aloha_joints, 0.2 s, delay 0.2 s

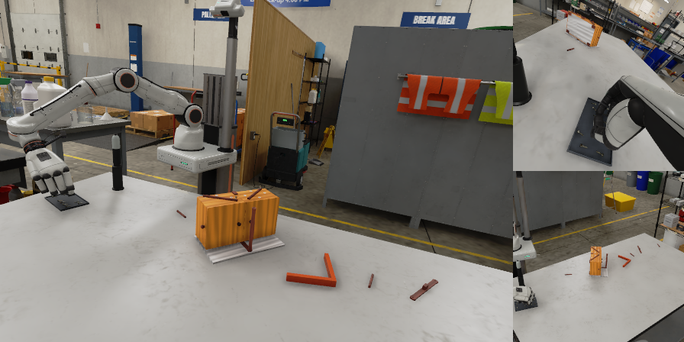R joints 13 59 65 -110 -94 100, 669 13 23, -22 12 -97, 13 99 10, 0, tips 24 55 154, 26 77 157, 9 62 101, -14 58 89, -30 56 81. Torso joints 478. Base. Camera 1132 1136 503, -80 -52 -30, -56 82 10
[0.224, 1.030, 1.138, -1.920, -1.645, 1.741, 0.00, 0.024, 0.055, 0.154, 0.026, 0.077, 0.157, 0.009, 0.062, 0.101, -0.014, 0.058, 0.089, -0.030, 0.056, 0.081, 0.478, 0.000, 0.000, 0.000]

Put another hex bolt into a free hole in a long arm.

[0.139, 0.977, 1.189, -1.883, -1.702, 1.707, 0.00, 0.024, 0.056, 0.154, 0.026, 0.076, 0.156, 0.009, 0.062, 0.101, -0.014, 0.058, 0.089, -0.030, 0.056, 0.081, 0.478, 0.000, 0.000, 0.000]
